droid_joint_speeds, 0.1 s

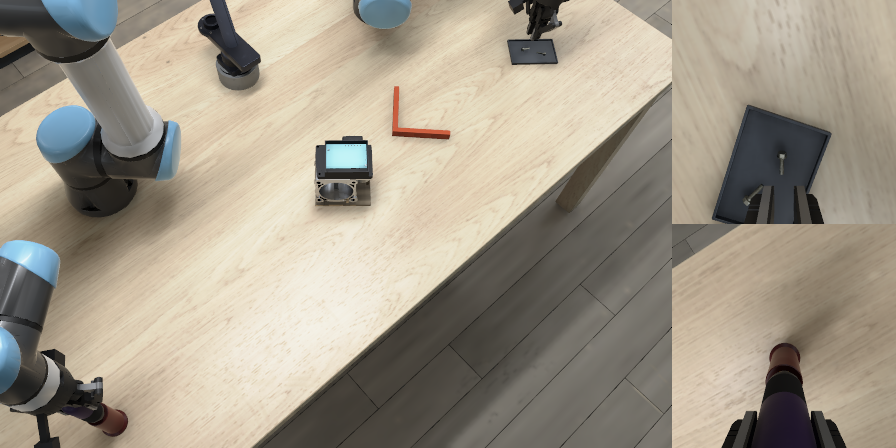R joints -44 5 109 114 90 -14, 509 -668 185, 0 1 -100, -50 -87 -1, 35. L joints -46 -1 136 135 90 23, 410 594 72, 0 0 -100, -93 36 0, 13. Camera 916 -481 1163, -34 30 -89, 66 75 0

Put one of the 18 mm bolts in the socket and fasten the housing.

[0.00, 0.00, 0.00, 0.00, 0.00, 0.00, 0.73, 0.01, 0.08, 0.03, 0.11, 0.00, 0.01, 0.85]
